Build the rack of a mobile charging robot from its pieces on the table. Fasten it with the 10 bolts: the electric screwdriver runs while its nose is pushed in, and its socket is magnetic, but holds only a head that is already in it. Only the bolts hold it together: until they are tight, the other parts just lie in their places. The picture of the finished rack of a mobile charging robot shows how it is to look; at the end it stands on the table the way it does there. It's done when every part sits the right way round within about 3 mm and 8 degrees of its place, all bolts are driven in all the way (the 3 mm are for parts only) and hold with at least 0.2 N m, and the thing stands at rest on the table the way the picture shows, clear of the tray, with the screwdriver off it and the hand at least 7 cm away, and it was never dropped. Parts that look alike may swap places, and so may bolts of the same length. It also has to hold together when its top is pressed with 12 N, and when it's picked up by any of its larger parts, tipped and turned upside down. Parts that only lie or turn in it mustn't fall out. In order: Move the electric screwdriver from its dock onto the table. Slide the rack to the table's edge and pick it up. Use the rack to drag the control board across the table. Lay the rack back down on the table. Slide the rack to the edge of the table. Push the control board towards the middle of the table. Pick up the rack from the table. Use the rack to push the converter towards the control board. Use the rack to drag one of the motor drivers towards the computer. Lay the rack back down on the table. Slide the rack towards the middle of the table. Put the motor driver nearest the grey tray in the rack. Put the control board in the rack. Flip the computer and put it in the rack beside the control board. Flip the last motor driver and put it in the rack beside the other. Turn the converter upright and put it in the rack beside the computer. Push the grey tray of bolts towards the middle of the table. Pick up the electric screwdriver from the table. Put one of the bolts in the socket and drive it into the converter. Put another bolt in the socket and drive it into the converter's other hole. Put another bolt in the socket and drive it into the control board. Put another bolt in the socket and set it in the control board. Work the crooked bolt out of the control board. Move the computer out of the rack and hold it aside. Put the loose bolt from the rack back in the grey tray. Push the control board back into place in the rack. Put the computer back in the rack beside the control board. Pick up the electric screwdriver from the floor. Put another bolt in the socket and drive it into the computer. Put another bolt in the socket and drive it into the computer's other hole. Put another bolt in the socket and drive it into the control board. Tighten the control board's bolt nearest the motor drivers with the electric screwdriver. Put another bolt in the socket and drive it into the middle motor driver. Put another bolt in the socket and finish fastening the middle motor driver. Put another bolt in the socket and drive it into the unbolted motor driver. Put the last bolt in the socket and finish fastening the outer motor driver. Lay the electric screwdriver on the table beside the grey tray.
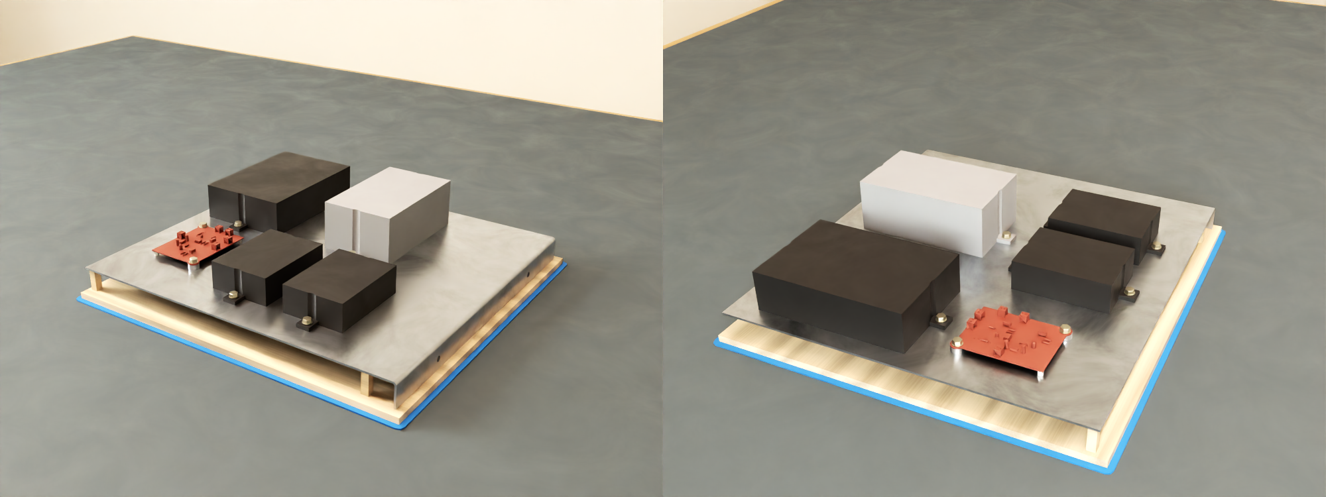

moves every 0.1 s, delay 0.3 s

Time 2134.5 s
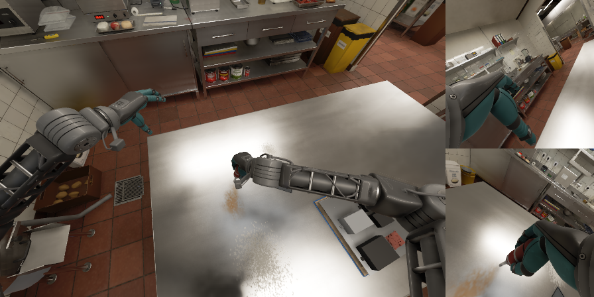C559 R515643310496600494467505594031t515521624i523567625m506568625r490541564e612583261 L442590338519588543467547418096t515512623i521394624m504394625r487393622e364590237 E503559

hold
R499504499
hold
R500504499
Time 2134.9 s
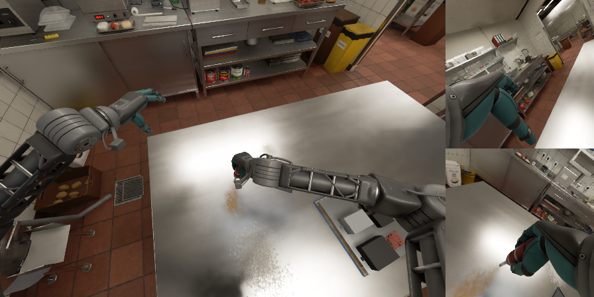C559 R515644310496600494467504594031t515521624i523567625m506568625r490541564e612583261 L442590338519588543467547418096t515512623i521394624m504394625r487393622e364590237 E503559

hold
R501504499
R500504499
R500504499499500500500
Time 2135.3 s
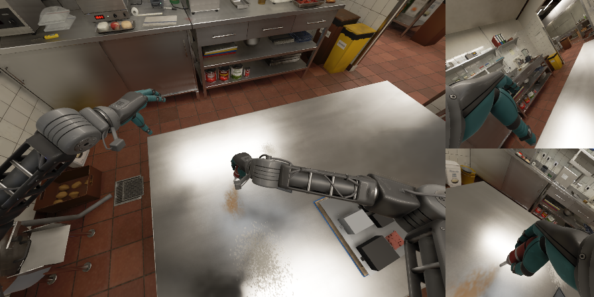C559 R515644310496600494467504594031t514521624i524567625m506568625r490541564e612584261 L442590338519588543467547418096t515512623i521394624m504394625r487393622e364590237 E503559

R500504499
R501504499
R501505499e500498501
hold
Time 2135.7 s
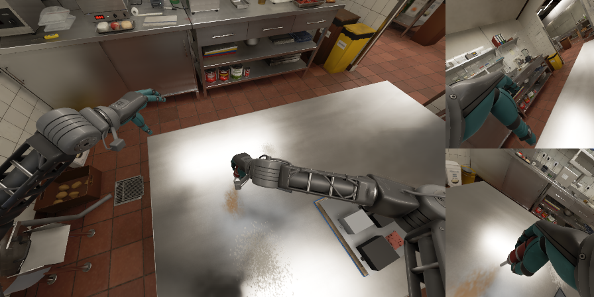C559 R515645310495600494467504594031t514522624i524567625m506569625r490541564e612584261 L442590338519588543467547418096t515512623i521394624m504394625r487393622e364590237 E503559

R500499499500500500500
R500499498499500500500
hold
hold
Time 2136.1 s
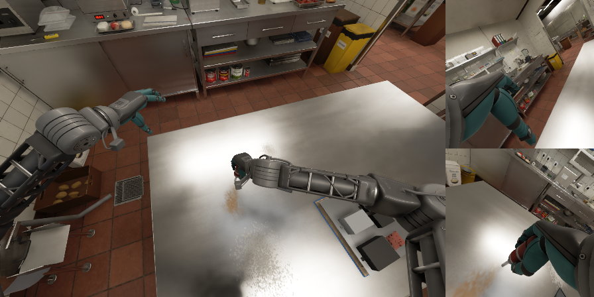C559 R515645310495600494467504594031t515522624i524568625m506570625r490541564e612583261 L442590338519588543467547418096t515512623i521394624m504394625r487393622e364590237 E503559

hold
hold
hold
hold
hold
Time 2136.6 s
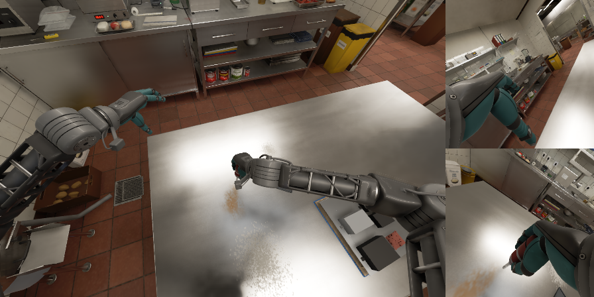C559 R515644310495600494467504594031t515522624i523567625m506570625r490541564e612583261 L442590338519588543467547418096t515512623i521394624m504394625r487393622e364590238 E503559

hold
hold
hold
hold
Rt501501500
hold
hold
Rt500501500
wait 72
Rt500507499i500496499m500494499
R500502498t501521495i499488497m500487496r500500498
Rt503536487i498481494m499480492r500500497
Rt505542481i497478491m499477489
Rm499477489r500500497
R500502499t504542481i496478491m499475489
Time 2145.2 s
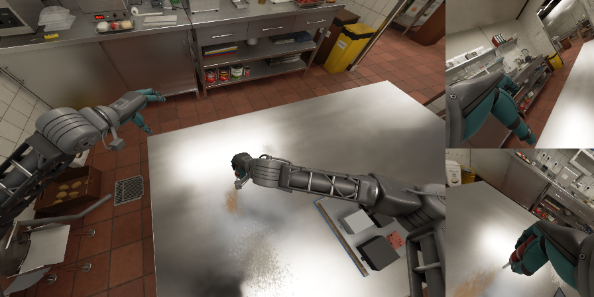C559 R515644310495600494467504594028t515524624i524565625m506569625r490541564e612583261 L442590338519588543467547418096t515512623i521394624m504394625r487393622e364590238 E503559

Rr500501497
hold
Rr500501497
Rt505542480
Rr500501498
